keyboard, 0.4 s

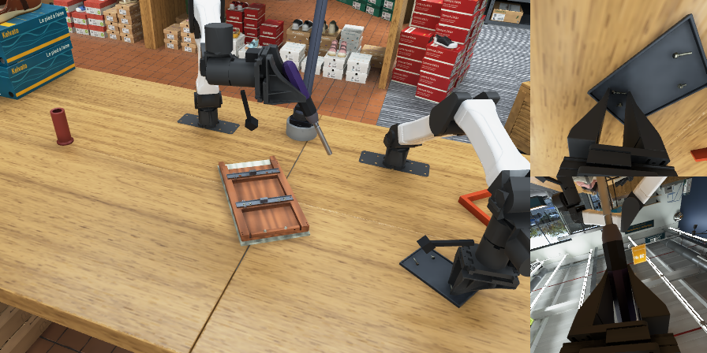R 89 407 848, 98 -5 -19, 19 -1 98, 27. L 413 710 611, -1 100 -1, 20 1 98, 27. Camera 725, 2 59 81, 100 -3 0

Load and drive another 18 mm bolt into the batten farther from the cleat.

R> x10 L> w1 x8
